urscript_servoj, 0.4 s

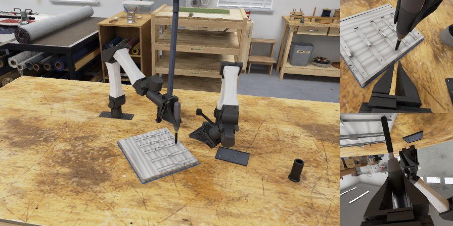R joints 59 -3 134 -24 90 0, 294 87 140, 49 82 -29, -86 51 0, 31. L joints -3 12 122 61 43 70, 306 159 86, -14 -74 -66, -98 18 0, 10. Camera 1373 222 798, -86 -14 -49, -17 99 2
servoj([1.0245, -0.0483, 2.3385, -0.4258, 1.5632, 0.0021]) # right
rq_move(150) # right
servoj([-0.0500, 0.2087, 2.1246, 1.0654, 0.7525, 1.2297]) # left
rq_move(221) # left

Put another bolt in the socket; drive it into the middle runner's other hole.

servoj([1.0246, -0.0434, 2.3404, -0.4295, 1.5633, 0.0021]) # right
rq_move(165) # right
